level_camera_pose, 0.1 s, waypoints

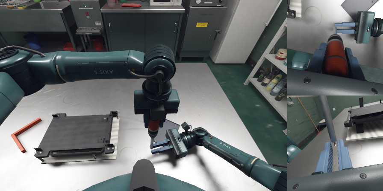R 40 539 250, -97 1 -26, -26 -1 97, 12. L 31 356 247, 0 100 0, 100 0 3, 34. Base. Head 0 44. Camera 1372, 0 69 72, 100 0 0
R510635312403501474474499597012 L508589312500600500600500503034 B500500500 E500500

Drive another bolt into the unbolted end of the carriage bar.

R514634313403500474474499597012 L507587312500600500600500503024 B500499500 E501498
